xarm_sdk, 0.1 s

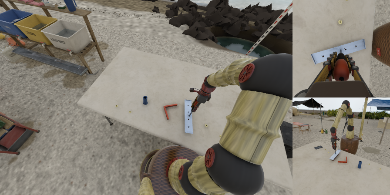R 483 -107 168, -15 2 -99, -96 23 15, 31. Base. Camera 44 201 942, 52 8 -85, 16 -99 0
arm.set_servo_cartesian([483.2, -107.5, 168.4, 171.4, -0.9, -103.4])
arm.set_gripper_position(198)
base.move(0.0, 0.0, 0.0)

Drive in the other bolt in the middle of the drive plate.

arm.set_servo_cartesian([503.3, -107.7, 165.5, 164.9, -2.4, -103.2])
arm.set_gripper_position(99)
